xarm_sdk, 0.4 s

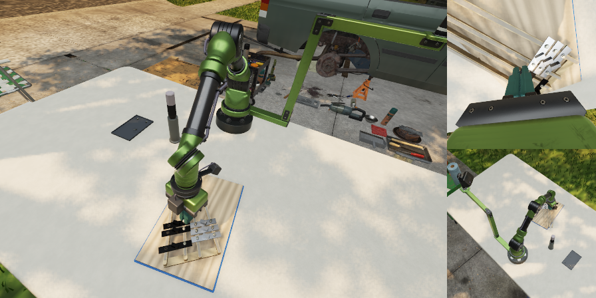R 515 100 48, 6 -1 -100, 14 99 0, 6. Camera 721 275 562, -66 -29 -69, -47 88 8
arm.set_servo_cartesian([515.4, 100.4, 47.9, -180.0, 3.4, 172.1])
arm.set_gripper_position(55)

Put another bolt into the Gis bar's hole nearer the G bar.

arm.set_servo_cartesian([516.2, 100.0, 46.3, -180.0, 3.4, 172.1])
arm.set_gripper_position(0)
